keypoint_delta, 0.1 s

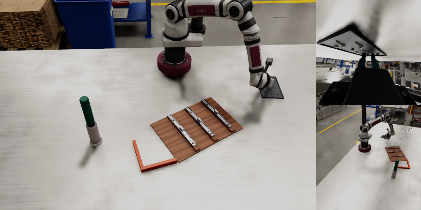R 511 814 948, 51 57 65, -79 0 62, 15. Camera 1591, 0 72 70, 100 0 0

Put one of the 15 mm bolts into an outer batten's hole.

R500501500488500510511500492
